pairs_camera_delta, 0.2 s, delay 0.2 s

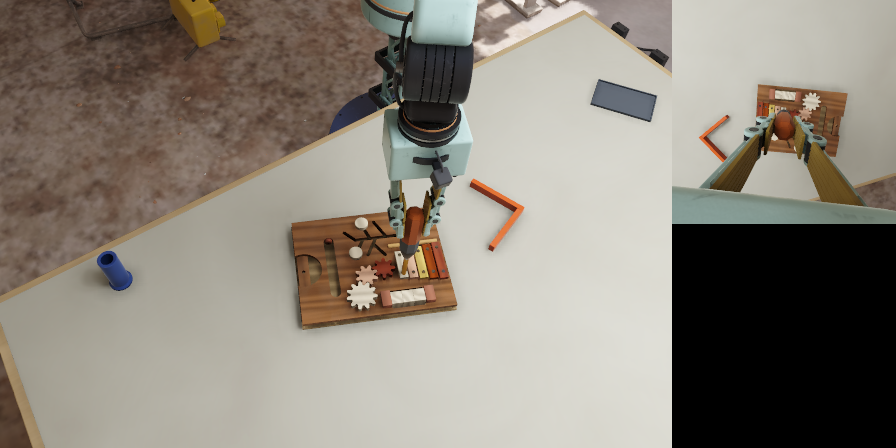R 136 -3 1056, 1 59 81, -100 8 -5, 33. Base. Camera 1103, -1 -55 -83

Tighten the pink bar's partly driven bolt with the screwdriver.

position x=+15 y=-8 z=-9 rotation rx=+0.1 ry=+0.0 rz=+0.1 grip=-33 | base forward=+0 left=+0 turn_left=+0.0
